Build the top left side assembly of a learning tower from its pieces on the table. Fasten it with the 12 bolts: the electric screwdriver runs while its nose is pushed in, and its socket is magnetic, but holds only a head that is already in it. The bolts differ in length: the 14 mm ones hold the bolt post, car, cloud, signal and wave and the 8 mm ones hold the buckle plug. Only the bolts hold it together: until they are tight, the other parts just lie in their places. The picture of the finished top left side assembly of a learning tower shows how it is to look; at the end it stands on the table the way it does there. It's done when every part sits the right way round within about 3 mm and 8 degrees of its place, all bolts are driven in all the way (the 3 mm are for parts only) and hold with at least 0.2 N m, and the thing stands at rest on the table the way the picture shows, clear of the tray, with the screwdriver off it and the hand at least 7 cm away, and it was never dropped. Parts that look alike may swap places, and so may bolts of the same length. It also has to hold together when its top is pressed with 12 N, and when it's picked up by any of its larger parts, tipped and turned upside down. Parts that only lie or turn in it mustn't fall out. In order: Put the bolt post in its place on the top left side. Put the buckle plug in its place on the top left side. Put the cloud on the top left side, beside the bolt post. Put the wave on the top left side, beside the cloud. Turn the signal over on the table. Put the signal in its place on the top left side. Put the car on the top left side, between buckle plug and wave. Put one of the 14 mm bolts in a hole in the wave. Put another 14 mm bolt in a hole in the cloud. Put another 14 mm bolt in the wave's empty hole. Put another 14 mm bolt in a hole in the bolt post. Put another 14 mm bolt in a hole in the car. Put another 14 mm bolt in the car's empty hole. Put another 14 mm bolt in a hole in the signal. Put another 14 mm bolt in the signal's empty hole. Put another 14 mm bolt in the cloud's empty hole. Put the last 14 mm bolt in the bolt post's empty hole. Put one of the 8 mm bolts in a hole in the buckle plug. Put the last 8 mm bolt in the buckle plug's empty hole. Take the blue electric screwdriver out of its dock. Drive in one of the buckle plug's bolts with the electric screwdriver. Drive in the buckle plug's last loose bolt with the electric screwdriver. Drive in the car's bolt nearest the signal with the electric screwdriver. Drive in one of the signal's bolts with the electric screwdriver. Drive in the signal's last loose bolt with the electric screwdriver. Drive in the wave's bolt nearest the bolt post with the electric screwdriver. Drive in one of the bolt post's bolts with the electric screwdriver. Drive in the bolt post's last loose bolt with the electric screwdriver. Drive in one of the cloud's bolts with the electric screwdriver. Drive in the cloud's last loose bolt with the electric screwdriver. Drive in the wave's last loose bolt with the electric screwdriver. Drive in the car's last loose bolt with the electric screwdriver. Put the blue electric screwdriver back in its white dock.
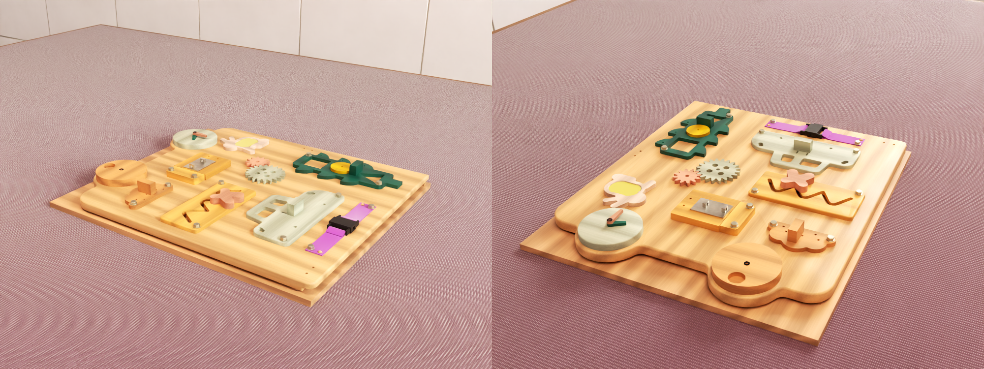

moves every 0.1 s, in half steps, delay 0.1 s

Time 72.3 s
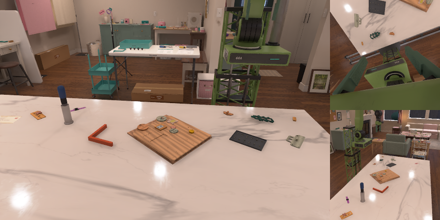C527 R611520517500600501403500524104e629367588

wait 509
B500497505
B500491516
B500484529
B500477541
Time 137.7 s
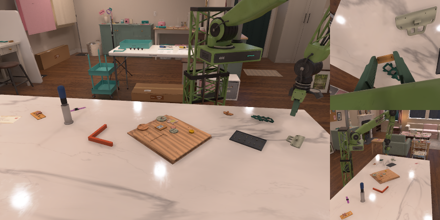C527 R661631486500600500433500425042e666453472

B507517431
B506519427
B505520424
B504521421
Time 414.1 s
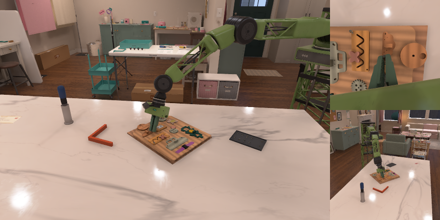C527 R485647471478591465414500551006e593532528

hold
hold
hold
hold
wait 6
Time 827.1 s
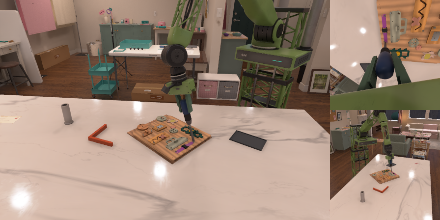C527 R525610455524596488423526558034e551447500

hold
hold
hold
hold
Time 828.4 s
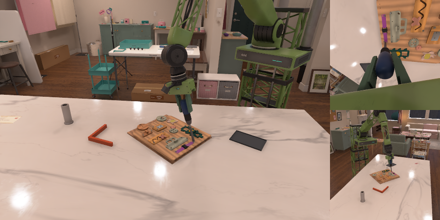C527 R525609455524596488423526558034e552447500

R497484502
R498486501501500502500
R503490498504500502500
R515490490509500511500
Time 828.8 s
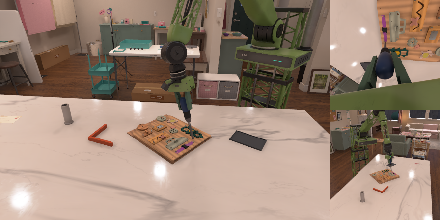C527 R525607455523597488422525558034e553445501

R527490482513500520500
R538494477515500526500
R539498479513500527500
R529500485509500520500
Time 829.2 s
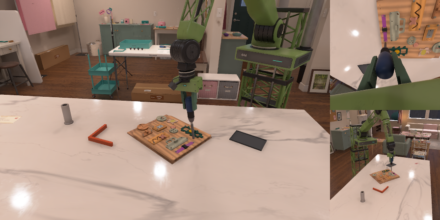C527 R531606452508600498420508559034e565441493

R519498492503502512500
R509498496
R503498498499500503500
hold
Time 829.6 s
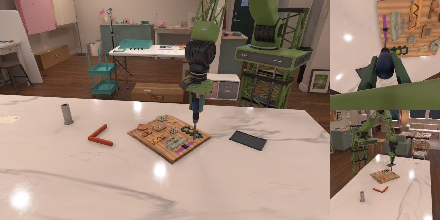C527 R534606450500600500420500560034e569440490

hold
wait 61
R500500500
R497504499
R496510498
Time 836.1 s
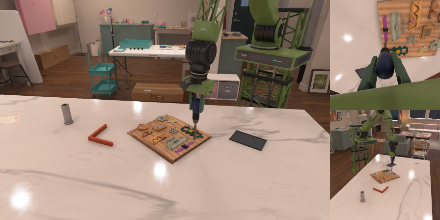C527 R534606450500600500420500560034e568440490

R496512498
R498510497
R499506498
hold
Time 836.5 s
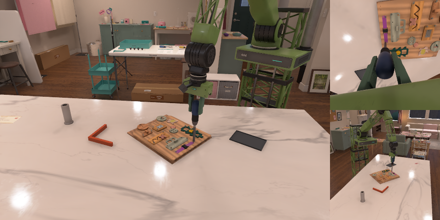C527 R533608449499600500420499560034e568442489

hold
hold
R500508500
R500510500
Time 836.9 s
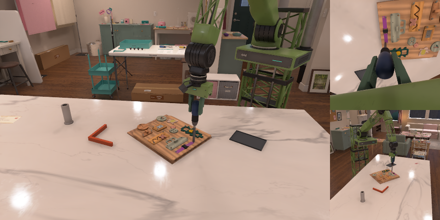C527 R533608449499600500420499560034e567442489

hold
hold
R500508500
R499506503
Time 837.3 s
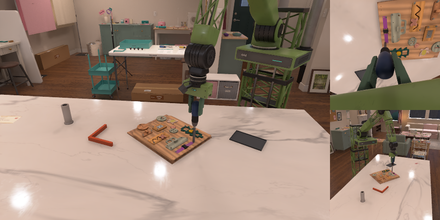C527 R533609449500600499420500560034e567442489

hold
R501506502
hold
R500508500
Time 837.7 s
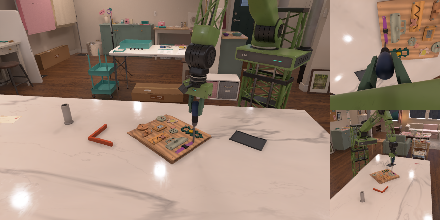C527 R533609449499600499420500560034e567443489

hold
hold
hold
R501506502
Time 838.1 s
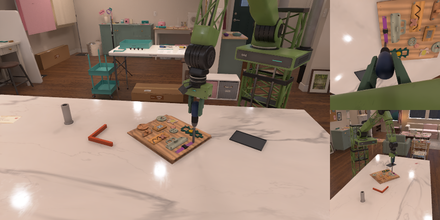C527 R533609449499600500420500560034e567443489

hold
R501508502
hold
hold
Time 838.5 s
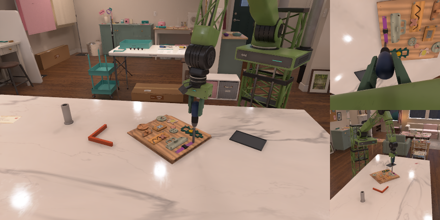C527 R533610449499600499420500560034e567443489

hold
hold
hold
R501508502
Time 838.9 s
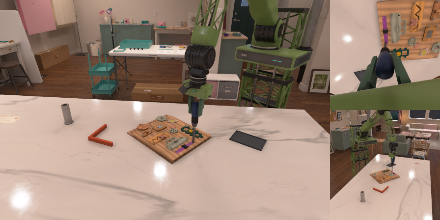C527 R533610449499600499420500560034e567443489

hold
hold
hold
hold
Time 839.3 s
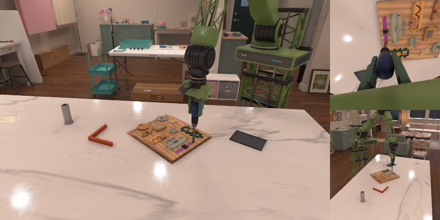C527 R533610449499600499420500560034e567443489

hold
R500508500
hold
hold
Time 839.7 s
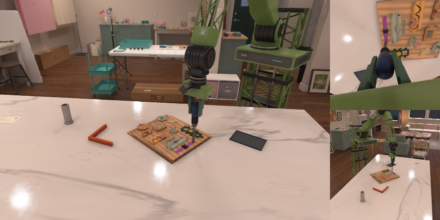C527 R533610449499600500420500560034e567443489

hold
hold
hold
hold
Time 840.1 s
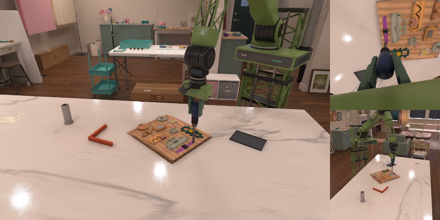C527 R533610449499600500420500560034e567443489

hold
R500508500
hold
hold
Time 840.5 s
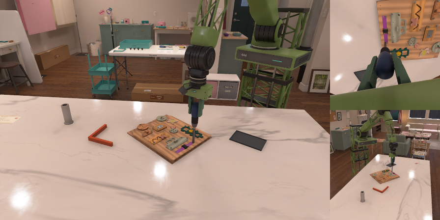C527 R533610449500600500420500559034e567443489

hold
hold
hold
hold
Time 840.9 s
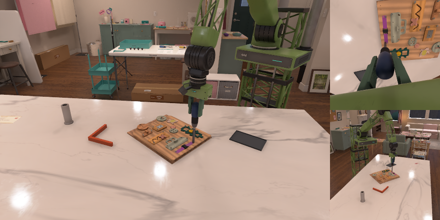C527 R533610449500600500420500560034e567444488

hold
hold
hold
hold
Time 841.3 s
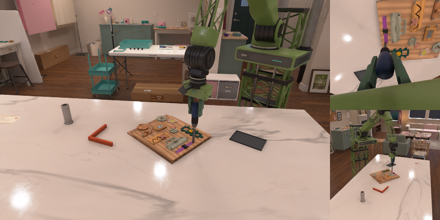C527 R533610449500600500420500560034e567444488

hold
hold
hold
hold
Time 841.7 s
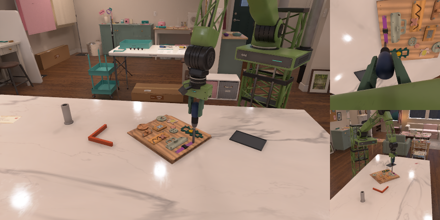C527 R533610449499600500420500560034e567444488

hold
hold
hold
hold
